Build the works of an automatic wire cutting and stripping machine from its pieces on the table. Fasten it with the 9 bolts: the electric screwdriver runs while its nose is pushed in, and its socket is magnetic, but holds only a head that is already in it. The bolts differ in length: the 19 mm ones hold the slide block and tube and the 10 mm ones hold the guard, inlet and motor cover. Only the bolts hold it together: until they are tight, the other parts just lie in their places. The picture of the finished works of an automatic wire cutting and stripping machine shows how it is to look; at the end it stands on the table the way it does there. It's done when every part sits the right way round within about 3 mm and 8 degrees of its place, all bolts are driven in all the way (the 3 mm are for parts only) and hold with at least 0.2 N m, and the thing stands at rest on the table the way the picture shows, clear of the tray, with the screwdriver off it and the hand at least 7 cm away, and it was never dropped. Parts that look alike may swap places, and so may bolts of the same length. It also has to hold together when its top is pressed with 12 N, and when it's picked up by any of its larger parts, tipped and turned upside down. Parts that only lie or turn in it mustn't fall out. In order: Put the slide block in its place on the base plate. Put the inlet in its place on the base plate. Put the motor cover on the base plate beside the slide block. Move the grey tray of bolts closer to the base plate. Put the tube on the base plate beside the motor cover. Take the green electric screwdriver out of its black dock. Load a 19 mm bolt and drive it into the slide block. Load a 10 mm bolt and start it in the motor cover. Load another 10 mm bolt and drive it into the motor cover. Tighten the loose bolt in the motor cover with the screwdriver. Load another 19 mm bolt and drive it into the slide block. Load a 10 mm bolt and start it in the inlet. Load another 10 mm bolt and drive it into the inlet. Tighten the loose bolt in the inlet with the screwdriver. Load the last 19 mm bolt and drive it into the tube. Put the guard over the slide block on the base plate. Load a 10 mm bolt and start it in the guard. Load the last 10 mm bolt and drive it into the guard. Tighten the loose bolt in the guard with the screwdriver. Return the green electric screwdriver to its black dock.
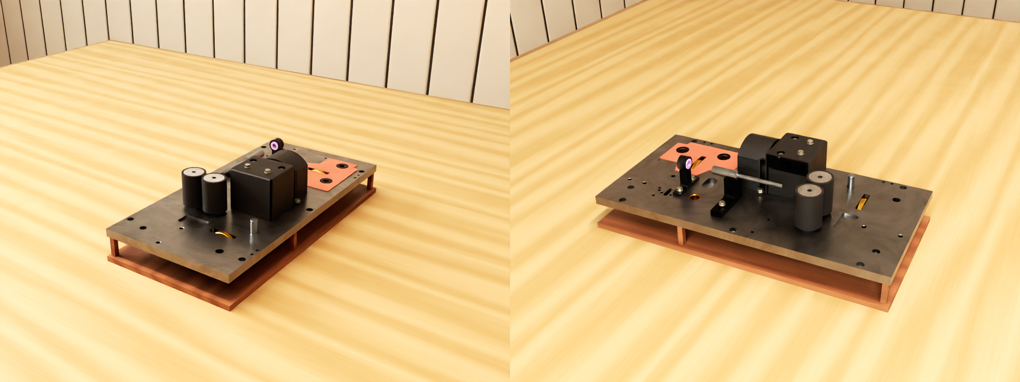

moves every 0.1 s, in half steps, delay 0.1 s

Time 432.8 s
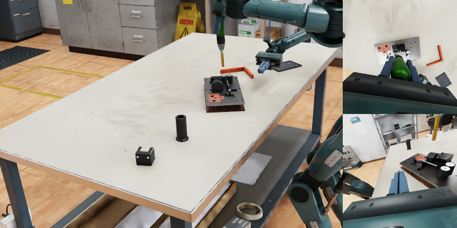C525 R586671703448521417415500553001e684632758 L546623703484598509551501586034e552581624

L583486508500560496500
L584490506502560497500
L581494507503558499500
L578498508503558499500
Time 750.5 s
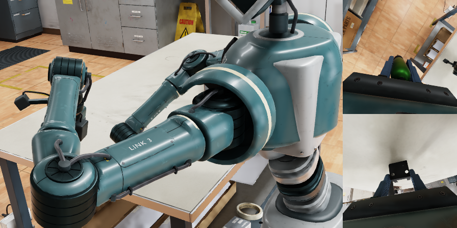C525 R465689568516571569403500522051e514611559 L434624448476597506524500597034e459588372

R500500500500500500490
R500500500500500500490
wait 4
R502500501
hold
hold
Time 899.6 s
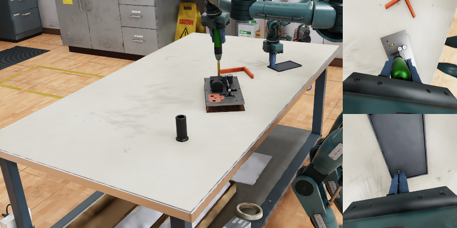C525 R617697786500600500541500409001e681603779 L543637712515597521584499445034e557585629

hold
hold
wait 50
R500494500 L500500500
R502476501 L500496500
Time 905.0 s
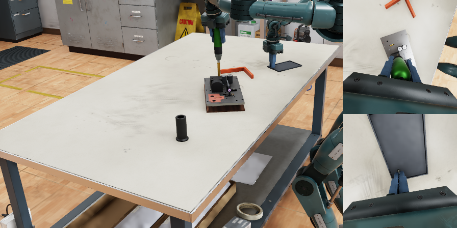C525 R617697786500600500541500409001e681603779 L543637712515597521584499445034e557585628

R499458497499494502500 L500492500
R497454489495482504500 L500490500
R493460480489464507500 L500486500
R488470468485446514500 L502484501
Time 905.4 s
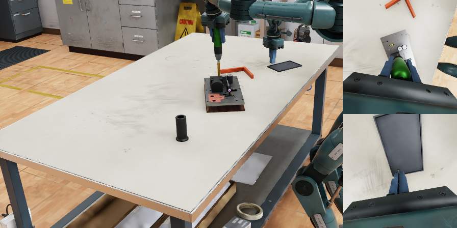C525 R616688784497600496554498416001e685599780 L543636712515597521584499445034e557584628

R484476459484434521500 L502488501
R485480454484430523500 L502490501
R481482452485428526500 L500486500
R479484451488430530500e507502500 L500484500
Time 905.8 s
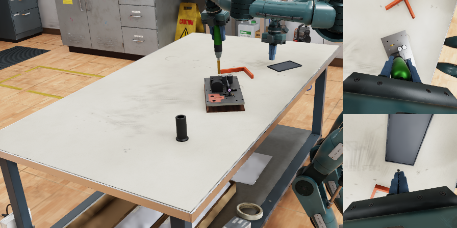C525 R614683776488598482585501448001e689600780 L544634712515597521584499445034e557583629

R479486449488432532500 L500482500
R481488445492432534500 L502480501
R481490445494434538500 L502480501
R481490445495436541500 L501482498
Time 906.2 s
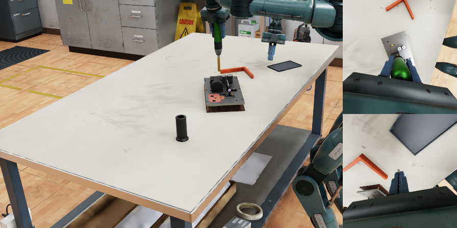C525 R609680763476590464597526502001e691602780 L544630712515597521584499445034e557581629

R482490446497436542500 L503484495500502500500
R481488445499438546500 L507484495500508500500
R482486443500440548500 L514484496499512502500
R482488443501442551500 L515484497499512502500
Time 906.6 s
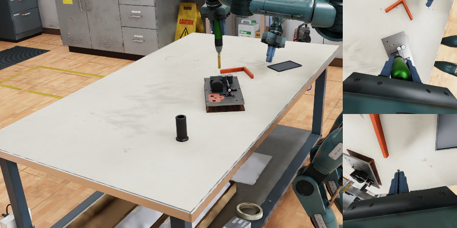C525 R605678751468580450572555542001e692606779 L545627711515597520581499441034e557580628

R480490442501444554500 L515484497499512502500
R476492440505448556500 L514482496500510500500
R479492440506450559500 L515482497500512500500
R482492443507452560500 L518484497499512502500
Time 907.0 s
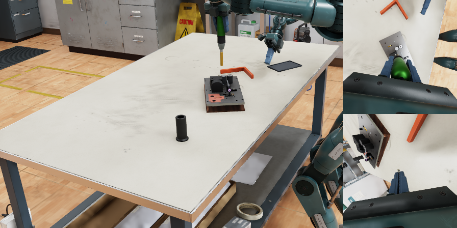C525 R600676738460566437523574563001e692612778 L548624711516597518575500434034e558578628

R482494446508456562500 L523488497499514502500
R481494445510458563500 L524490495500516500500
R478492446511460566500e494538487 L525490496500516500500
R475490447512464567500 L524490498499516502500
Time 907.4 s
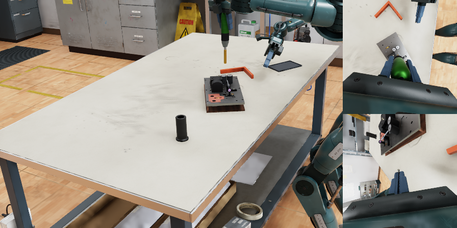C525 R596674726454550427467567567001e691621775 L553622710518597516567500426034e558577628

R475490447514468568500 L527492497497516501500
R475492442513470570500 L526492494498516499500
R477494443513474570500 L534492492500520500500
R480494442514478568500 L558492487500536500500
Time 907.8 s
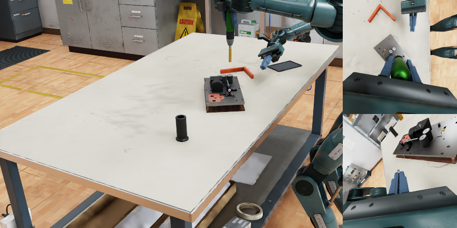C525 R590673714450533420426532559001e689632769 L560621709519597513557500418034e558576628

R481494448514482561500 L582494485498550499500
R483494458508490542500 L591500485498554499500
R486496471505496524500 L589508486499552497500
R495498485503498511500 L582512485500550496500
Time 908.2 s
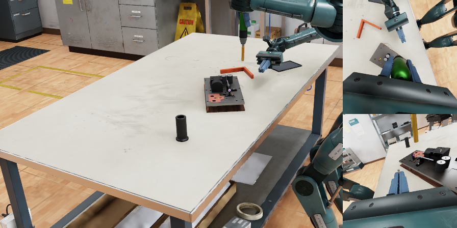C525 R586671705448522417416503554001e687641763 L576621706522597505526499403034e558577629

L571514488500544496500
L552520493501532498500
L532522497501518498500
L513512498
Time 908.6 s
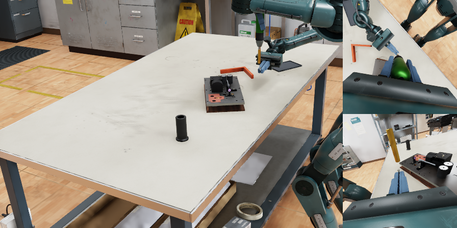C525 R586671704448521417415500553001e687641762 L590626704525597499497499400034e559580632

L503502499500502500500
hold
hold
hold
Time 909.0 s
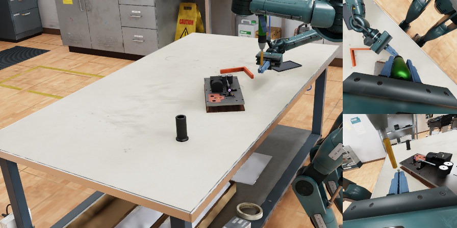C525 R586671704448521417415500553001e687641762 L590626704525597498496499400034e559580632

L500496500
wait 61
L497500501
L493508500
L492512502
L494510503
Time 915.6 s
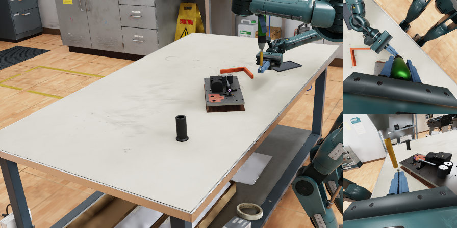C525 R586671704448521417415500553001e687641762 L590628704525597498496499400034e559581632

L496506502
L498502503
R500498500
L498500499
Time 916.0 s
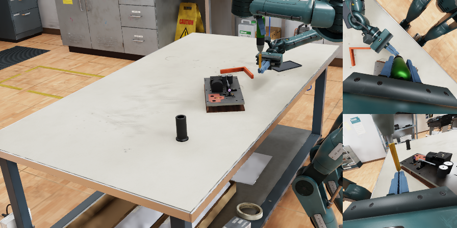C525 R586671704448521417415500553001e687641762 L589629705526597498496499400034e559582633

L498500496
L500500496
L503500495
hold
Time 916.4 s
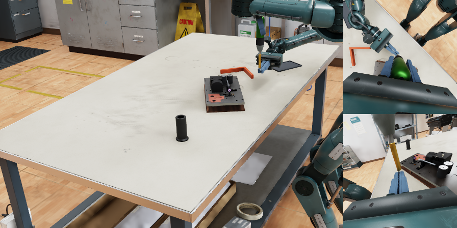C525 R586671704448521417415500553001e687641763 L589629704525597499496500400034e558582632

L503498499
L503500502
L502500504
L501500505
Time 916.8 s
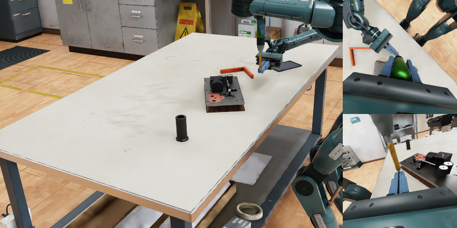C525 R586671704448521417415500553001e687641763 L589629704525597498496499400034e559582632

L500496504501494498500
L500496504501476498500
L499498502503462499500
L499498502503456499500
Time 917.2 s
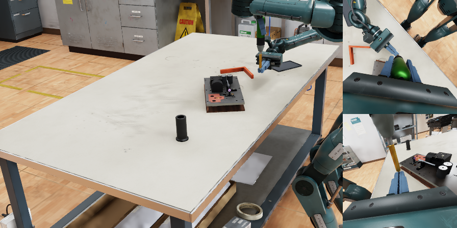C525 R586671705448521417415500553001e687641763 L589629705526597501508499400034e558581631

L498498503501454498500
L499498506500454500500
L500496504500454500500
L500496504503454499500
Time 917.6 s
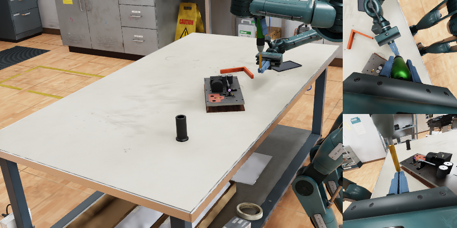C525 R586671704448521417415500553001e687641763 L589629706523597511545499411034e557580627

L500496504503462499500
L501498503501486498500
L500498500501514498500
L502498497501536498500
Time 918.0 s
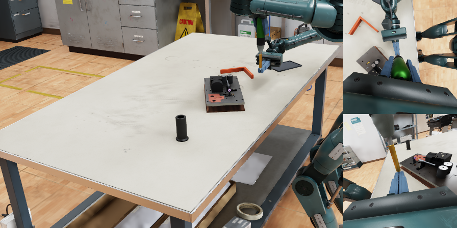C525 R586671704448521417415500553001e687641763 L589629706522597513555499416034e557579626

L503496495501550498500
L503496495502556501500
L502498497500556500500
L502498497501554498500
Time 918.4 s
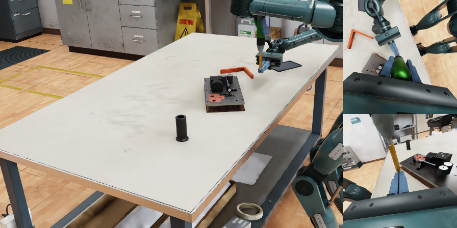C525 R586671704448521417415500553001e687641763 L589629705526597504518499402034e558581630

L502496497501554498500
L502496497503556499500
L500496496503556499500
L500496496501554498500
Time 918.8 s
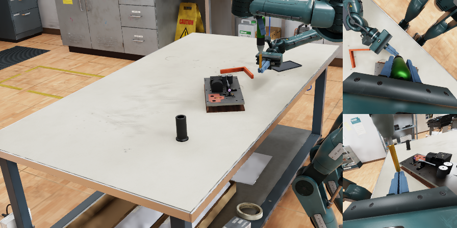C525 R586671704448521417415500553001e687641763 L589629704525597495482499402034e559582635

L500498496501554498500
L499498497502554501500
L499498497501544498500
L498498499501520498500
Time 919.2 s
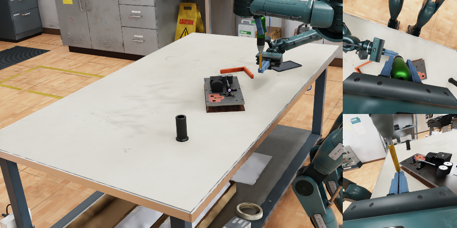C525 R586671705448521417415500553001e687641763 L589629703521597485445499417034e561583639

L500498500503500499500
hold
L500498500
hold
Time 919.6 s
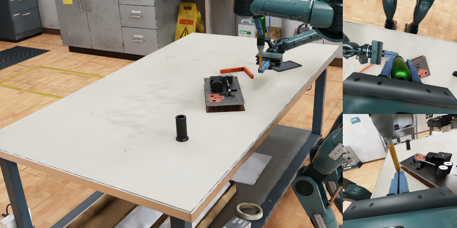C525 R586671704448521417415500553001e687641763 L589629703521597485442500418034e561583639

hold
L500498500500500500500
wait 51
R500500500500500500514
R500500500500500500508
hold
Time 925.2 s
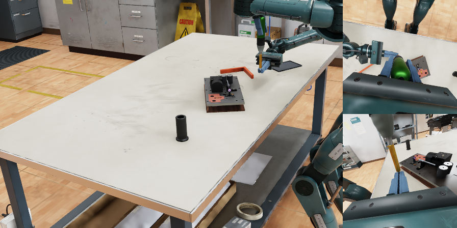C525 R586671704448521417415500553006e687641763 L589629703521597485442500418034e561583639

hold
R501500503 L500496500
R509498517 L499484502
R521494533500500500508 L499472502500496500500
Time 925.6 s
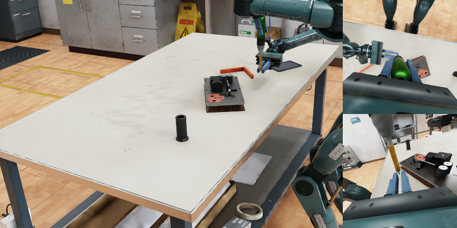C525 R587671707448521417415500553010e688641763 L588627703521597485442500418034e561582639

R533490551 L494468503501484503500
R544486564500500500510 L485468505500468507500
R551486575 L475474507500454507500
R556484580500498500506 L469482505501446505500
